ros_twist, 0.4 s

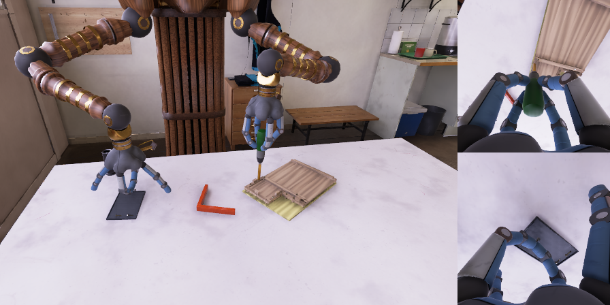R 613 -288 30, 0 0 -100, 97 -23 0, 0, tips 0 -7 162, 133 0 167, 0 7 162, -133 0 167. L 621 186 182, 1 -3 -100, -3 100 -3, 29, tips 0 25 178, 25 0 178, 0 -24 178, -24 1 178. Base. Camera 1467 -108 629, -86 18 -48, 19 98 1

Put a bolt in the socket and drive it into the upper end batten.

right_twist: {linear: {x: 0.000, y: 0.000, z: 0.000}, angular: {x: 0.00, y: 0.00, z: 0.00}}
right_gripper: {position: 0.000}
right_thumb: {thumb_x: 0.000, thumb_y: 0.000, thumb_z: 0.000}
right_index: {index_x: 0.000, index_y: 0.000, index_z: 0.000}
right_middle: {middle_x: 0.000, middle_y: 0.000, middle_z: 0.000}
right_ring: {ring_x: 0.000, ring_y: 0.000, ring_z: 0.000}
left_twist: {linear: {x: 0.000, y: 0.000, z: 0.000}, angular: {x: 0.00, y: 0.00, z: 0.00}}
left_gripper: {position: 0.014}
left_thumb: {thumb_x: 0.000, thumb_y: 0.000, thumb_z: 0.000}
left_index: {index_x: 0.000, index_y: 0.000, index_z: 0.000}
left_middle: {middle_x: 0.000, middle_y: 0.000, middle_z: 0.000}
left_ring: {ring_x: 0.001, ring_y: -0.003, ring_z: 0.001}
cmd_vel: {linear: {x: 0.000, y: 0.000}, angular: {z: 0.000}}
